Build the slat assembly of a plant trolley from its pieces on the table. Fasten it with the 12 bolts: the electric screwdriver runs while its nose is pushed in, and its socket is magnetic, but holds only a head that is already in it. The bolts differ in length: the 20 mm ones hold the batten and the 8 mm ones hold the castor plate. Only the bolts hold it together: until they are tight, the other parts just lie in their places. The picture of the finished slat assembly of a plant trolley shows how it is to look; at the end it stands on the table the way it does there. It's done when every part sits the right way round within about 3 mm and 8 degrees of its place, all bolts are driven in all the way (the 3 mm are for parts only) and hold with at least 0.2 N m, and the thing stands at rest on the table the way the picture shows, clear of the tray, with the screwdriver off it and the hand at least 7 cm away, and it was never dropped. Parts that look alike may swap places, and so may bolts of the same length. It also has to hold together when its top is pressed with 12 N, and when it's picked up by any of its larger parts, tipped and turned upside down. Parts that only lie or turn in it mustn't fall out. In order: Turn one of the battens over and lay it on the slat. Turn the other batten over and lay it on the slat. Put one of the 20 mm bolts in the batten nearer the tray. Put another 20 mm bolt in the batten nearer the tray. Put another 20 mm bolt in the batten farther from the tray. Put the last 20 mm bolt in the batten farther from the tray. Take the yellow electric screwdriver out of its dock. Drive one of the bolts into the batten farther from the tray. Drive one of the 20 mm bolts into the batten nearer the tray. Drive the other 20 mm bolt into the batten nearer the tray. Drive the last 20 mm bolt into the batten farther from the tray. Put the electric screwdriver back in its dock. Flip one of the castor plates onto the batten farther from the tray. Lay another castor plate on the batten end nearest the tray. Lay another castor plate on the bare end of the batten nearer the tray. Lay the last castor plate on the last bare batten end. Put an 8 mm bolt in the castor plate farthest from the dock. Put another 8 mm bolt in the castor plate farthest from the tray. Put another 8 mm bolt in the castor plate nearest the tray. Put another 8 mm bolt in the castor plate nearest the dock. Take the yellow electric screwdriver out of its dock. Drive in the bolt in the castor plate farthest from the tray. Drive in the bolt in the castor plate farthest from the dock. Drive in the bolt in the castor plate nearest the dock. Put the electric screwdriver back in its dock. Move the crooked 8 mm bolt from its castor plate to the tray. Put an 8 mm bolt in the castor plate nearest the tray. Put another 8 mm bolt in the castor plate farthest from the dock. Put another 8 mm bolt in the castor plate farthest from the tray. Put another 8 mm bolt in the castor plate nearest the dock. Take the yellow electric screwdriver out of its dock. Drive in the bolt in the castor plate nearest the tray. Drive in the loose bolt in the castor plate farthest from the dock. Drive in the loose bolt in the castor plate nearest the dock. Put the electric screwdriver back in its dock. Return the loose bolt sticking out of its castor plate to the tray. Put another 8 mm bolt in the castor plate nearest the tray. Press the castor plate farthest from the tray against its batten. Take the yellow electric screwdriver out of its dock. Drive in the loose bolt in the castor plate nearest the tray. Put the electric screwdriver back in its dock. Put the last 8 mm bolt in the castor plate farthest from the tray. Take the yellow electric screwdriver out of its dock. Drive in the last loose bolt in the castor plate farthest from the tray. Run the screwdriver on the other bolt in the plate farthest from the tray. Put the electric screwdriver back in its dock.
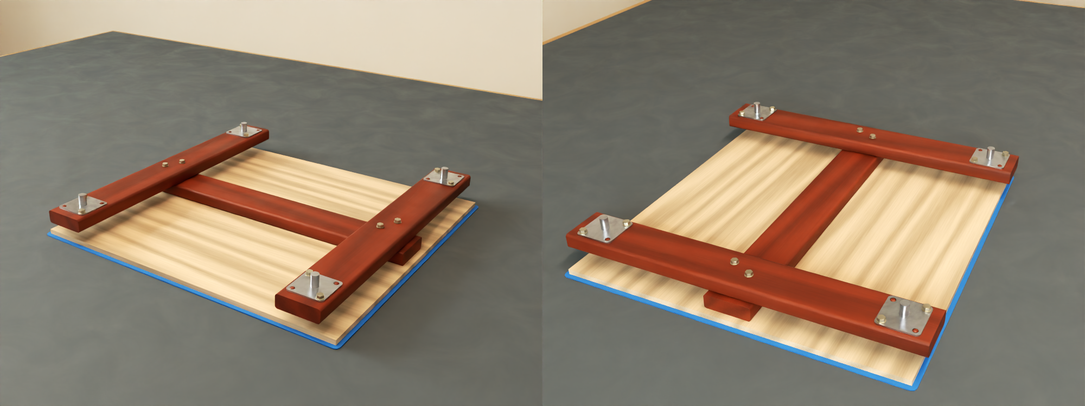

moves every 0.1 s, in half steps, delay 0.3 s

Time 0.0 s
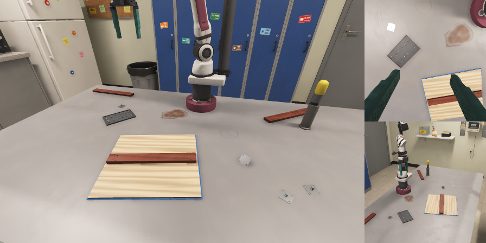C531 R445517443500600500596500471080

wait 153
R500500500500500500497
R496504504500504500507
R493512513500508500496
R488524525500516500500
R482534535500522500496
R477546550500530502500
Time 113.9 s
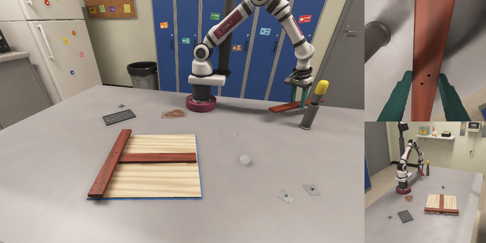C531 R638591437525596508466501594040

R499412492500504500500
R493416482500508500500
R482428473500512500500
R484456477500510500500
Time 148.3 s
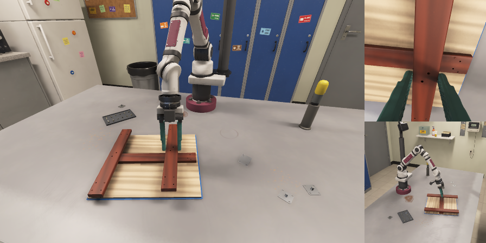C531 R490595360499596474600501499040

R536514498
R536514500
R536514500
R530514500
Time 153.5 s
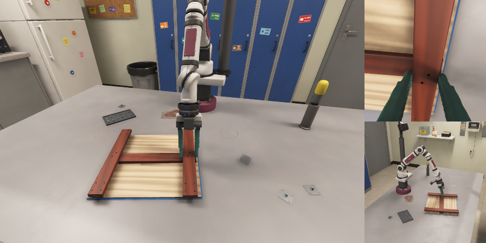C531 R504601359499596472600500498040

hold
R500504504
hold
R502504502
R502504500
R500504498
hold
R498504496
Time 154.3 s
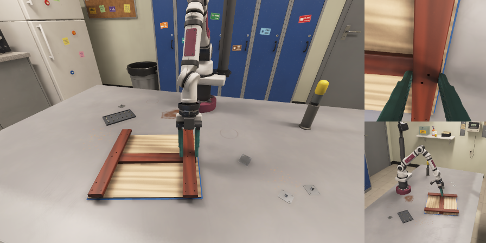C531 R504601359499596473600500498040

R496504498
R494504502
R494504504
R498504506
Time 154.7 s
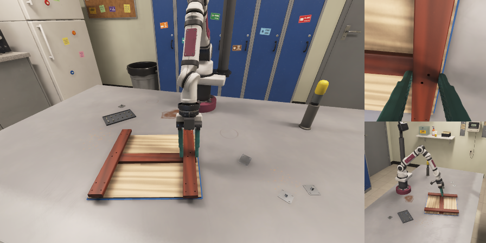C531 R504601358500596473600500499040

hold
R500504506
R502504506
R504504504
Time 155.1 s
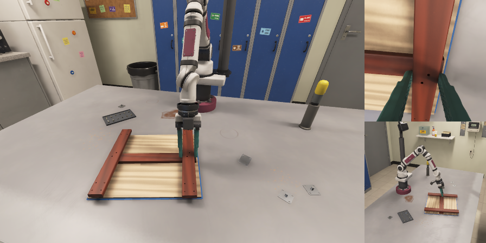C531 R503601359499596473600500499040

R506504502
hold
R504504498
hold
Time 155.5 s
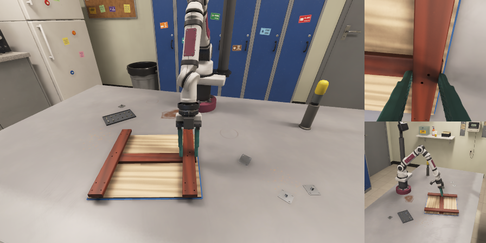C531 R504601359499596473600500498040

R502504496
R500502494
hold
R498504498
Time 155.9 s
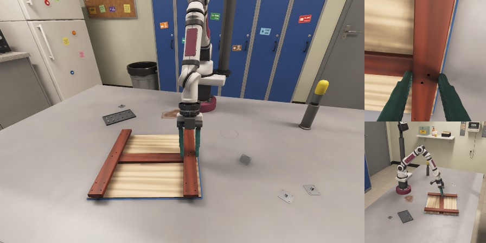C531 R504601359499596473600500498040

R498504496
R496504496
R494502498
R494502502
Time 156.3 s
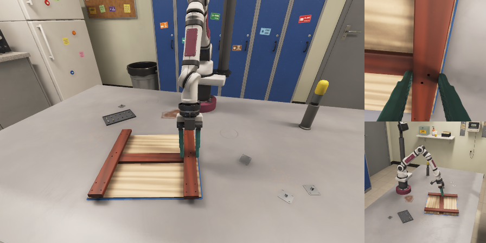C531 R504601358500596473600500499040

R494504502
hold
R496502504
hold
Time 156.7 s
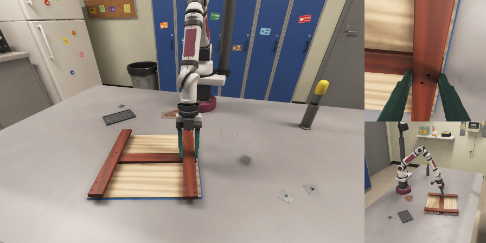C531 R504601358500596473600500499040

R498504504
hold
R498504504
R500504506
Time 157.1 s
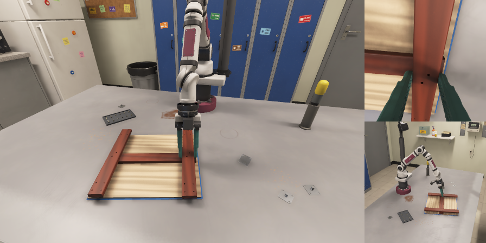C531 R503601359499596473600500499040

R500502506
R502504506
R504504504
hold
R504502504
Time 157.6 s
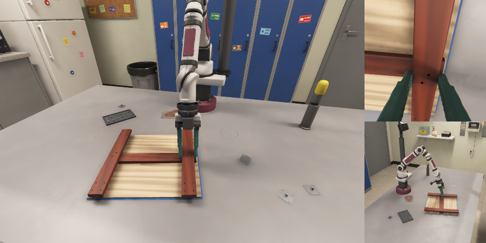C531 R503601359499596473600500498040

hold
R504504500
hold
R504504498
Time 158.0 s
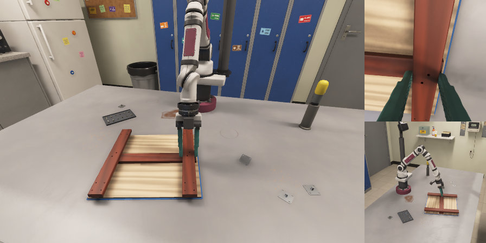C531 R504601360499596473600500498040

R504502498
R504502498
R504502498
R502504496
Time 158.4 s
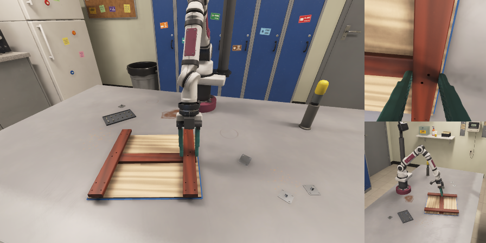C531 R504601360499596473600500498040

R502502496
hold
R500502496
R498504496
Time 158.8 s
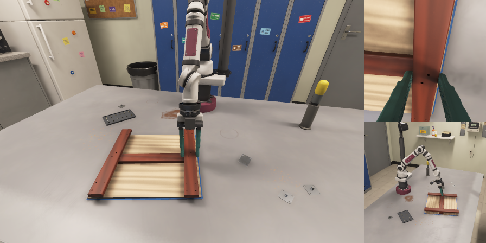C531 R505601359499596473600500499040

hold
R498502496
R496502496
R496502498
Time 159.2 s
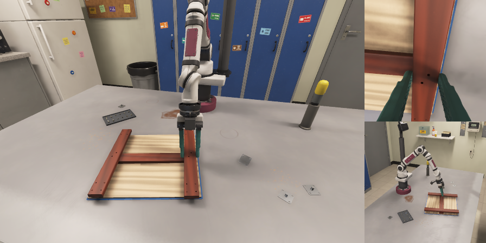C531 R505601359500596473600500499040

R496504500
R496504500
R496502500
R494502500
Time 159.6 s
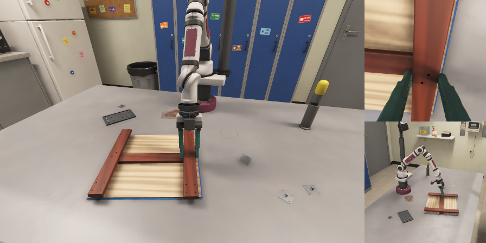C531 R504601358500596473600500499040

hold
R496504502
R496504504
hold
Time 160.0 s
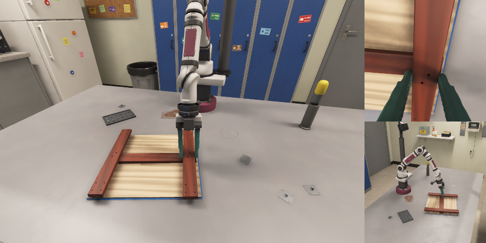C531 R503601358500596473600500499040

R498502504
hold
R498502504
R500504504
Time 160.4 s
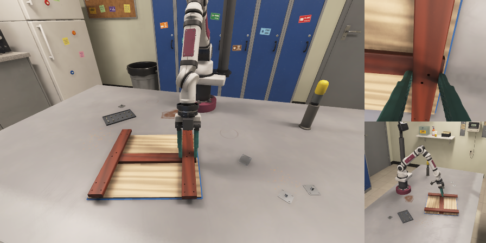C531 R503601358500596473600500499040

R500504504
R502504506
hold
R504502506
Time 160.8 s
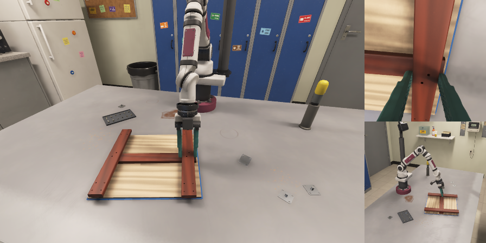C531 R503601359499596473600500499040

hold
R504504502
hold
R504504502
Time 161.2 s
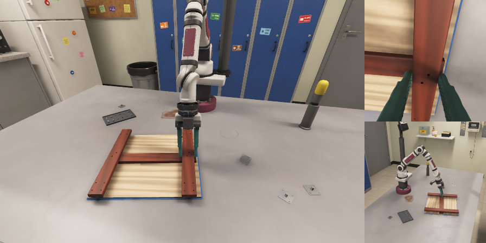C531 R503601360499596473600500498040

R504502502
R506502500
hold
R504504498
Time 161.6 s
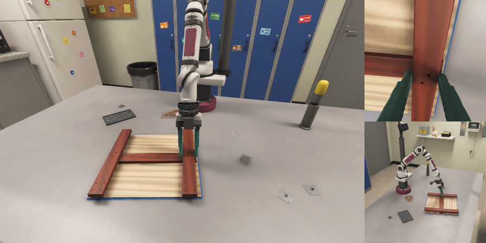C531 R504601360499596473600501498040

R502504496
R500502496
R500502496
R500502496
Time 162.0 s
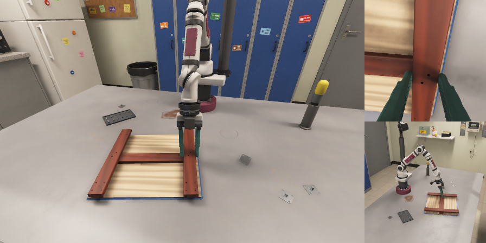C531 R504601359499596473600500498040

R498504496
R496502496
R494502498
R496502502
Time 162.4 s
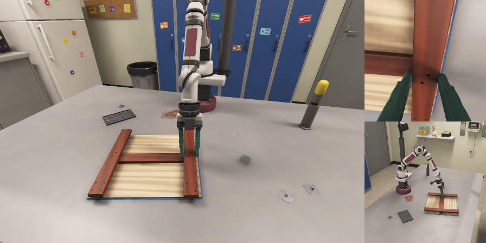C531 R504601359499596473600500499040

R498502502500504500500
R500504502
R500504502500500500500
R500502502500494500500
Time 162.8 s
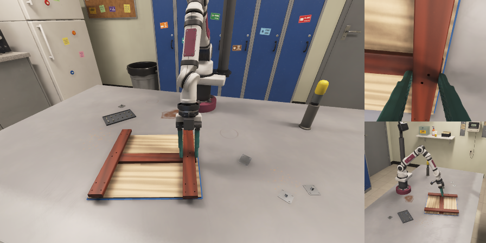C531 R504601359499596473600500499040

R502502502502494500500
R502504502
R500504502500504500500
R500502502500508500500
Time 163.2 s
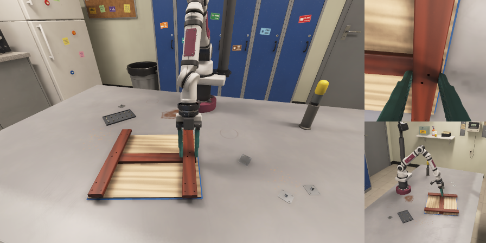C531 R504601359500596473600500500040

R502502502502504500500
R502504500502496500500
R502504500500492500500
hold
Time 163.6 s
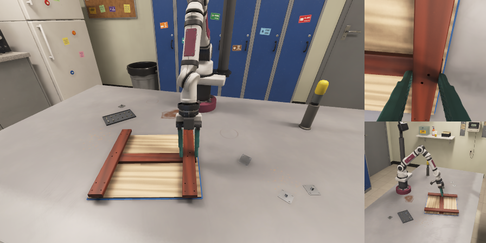C531 R504601359499596473600500497040

R502502500500504500500
R502502500502508500500
hold
R500504498500496500500
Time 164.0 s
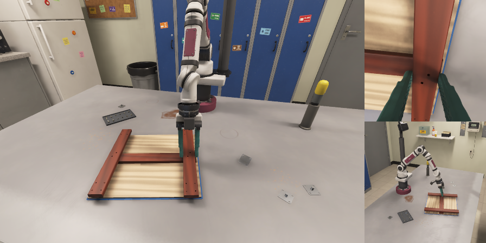C531 R504601359500596473600501500040

R498504498500492500500
hold
R498502498500502500500
R496502500500506500500
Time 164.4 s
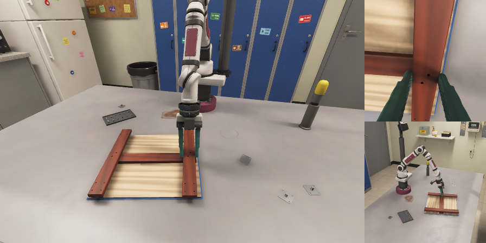C531 R504601359499596473600500498040

R496502500500506500500
R498502502500500500500
R498504502500494502500
R500504502500494502500
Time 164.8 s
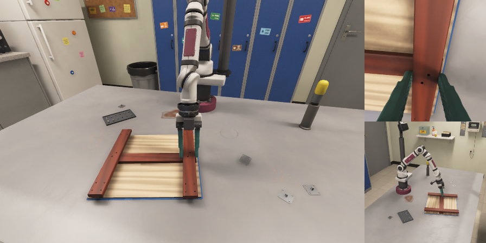C531 R503601359500596473600500497040

R500502504500500500500
R502502506502506500500
R502504502502506500500
R504504500500500500500
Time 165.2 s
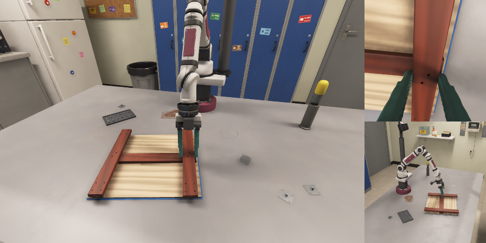C531 R503601359500596473600500500040

R506504500500494500500
R504502498500492500500
R502502498502498500500
R500504496502506498500
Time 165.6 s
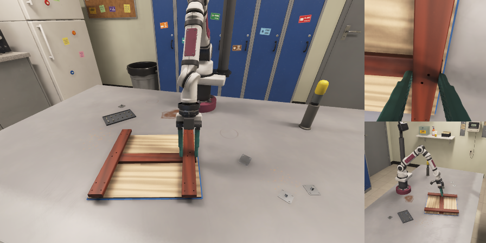C531 R504601359499596473600501498040

R500504496500508500500
R498502496
R496502496500496500500
R496502498500492500500
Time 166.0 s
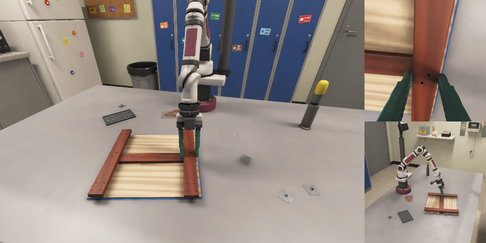C531 R504601359500596474600500498040

hold
R498502502500502500500
R496504504500506500500
R496504506500506500500
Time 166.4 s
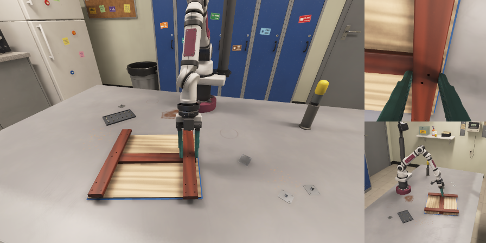C531 R504601358500596473600500500040

R498502506500500500500
R500502504502494500500
R502502502502494500500
R502504502500500500500
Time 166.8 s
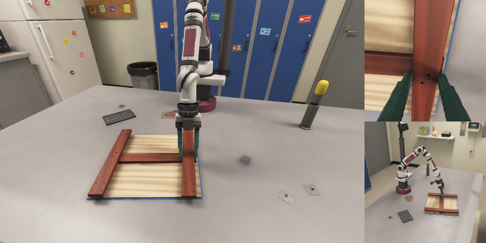C531 R503601359499596473600500497040

R504504502500506500500
hold
R504502504
R506502502500494500500
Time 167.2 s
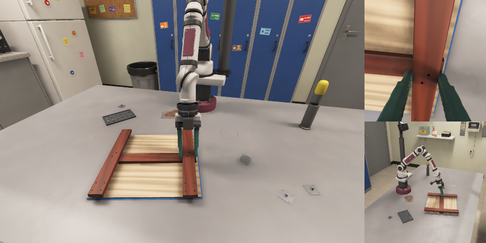C531 R503601359500596473600500499040

hold
R502504498
R500504498502504500500
R502502496502508500500
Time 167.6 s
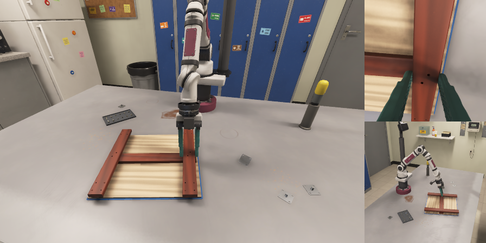C531 R504601359499596473600500499040

R502502496500504500500
R500502496500496500500
R500504496500492500500
hold
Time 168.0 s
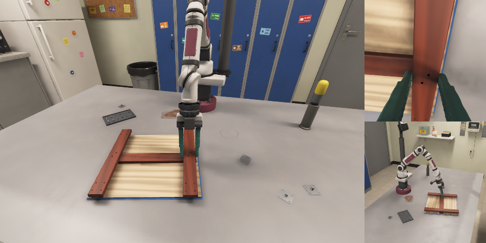C531 R504601359499596474600500497040

R498502498500502500500
R496502498500508500500
R498502496
R498502498500498500500
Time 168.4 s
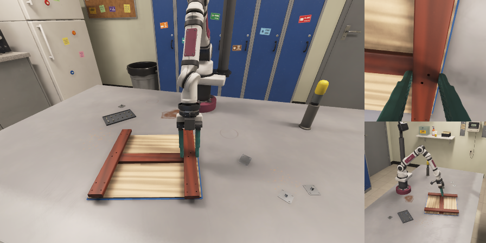C531 R504601359500596473600500500040

R498502500500492500500
hold
R496504502500502502500
R496504502500508502500
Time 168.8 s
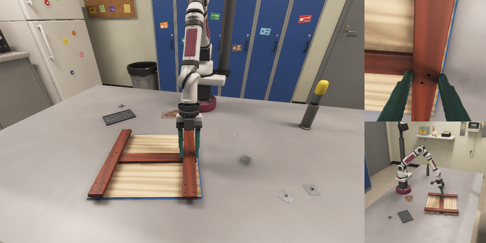C531 R504601358500596474600500499040

R496504504
hold
hold
R498502502502498500500
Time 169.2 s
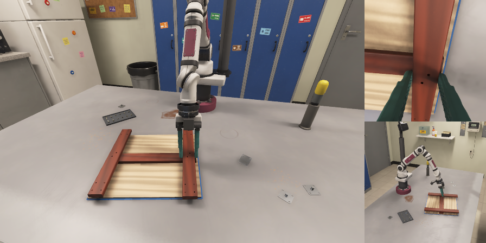C531 R503601358499596473600500497040

hold
R500502502500500500500
hold
hold
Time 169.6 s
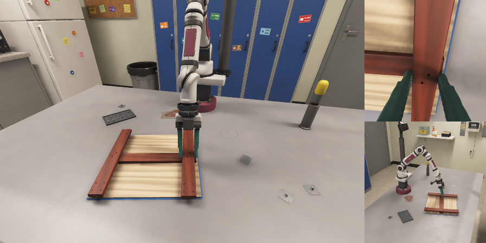C531 R503601359499596473600500497040

hold
R500504500502500500514
hold
hold
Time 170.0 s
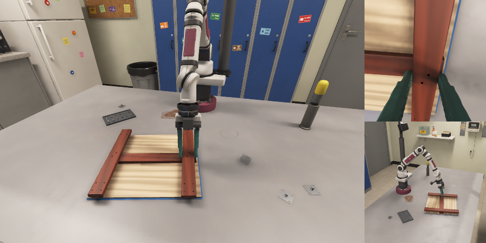C531 R503601359499596473600500497040

R500502500
hold
hold
R500496500
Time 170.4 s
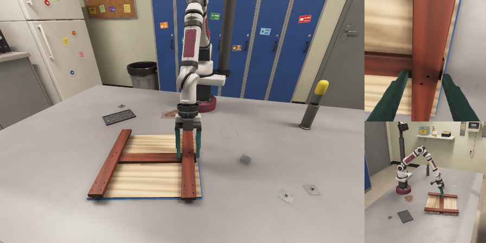C531 R503602359499596474600500497054

R498490500500498500500
R498482500
R500474500
R500468498
